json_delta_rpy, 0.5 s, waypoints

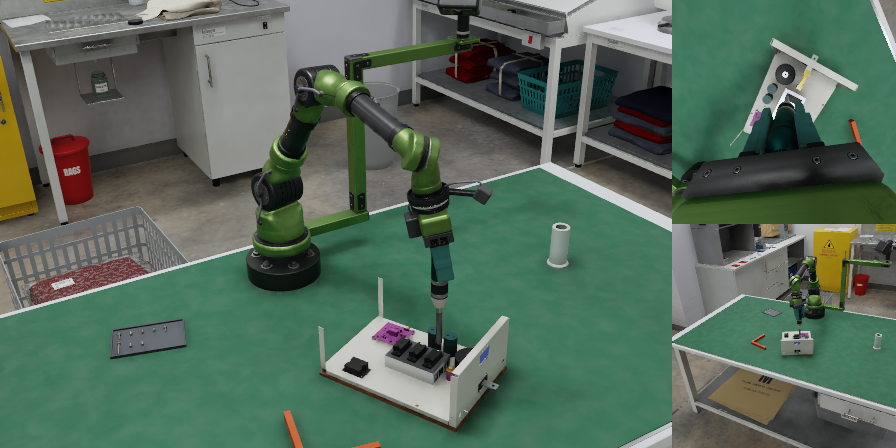R 488 97 227, 8 17 -98, 90 -44 0, 31. Camera 1417 -569 905, -79 40 -46, 47 88 -4

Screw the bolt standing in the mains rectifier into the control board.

{"arm": {"position": {"x": -1.5, "y": -0.7, "z": 7.9}, "rotation": {"roll": 0.0, "pitch": 0.0, "yaw": -15.0}, "grip": 0.00}}
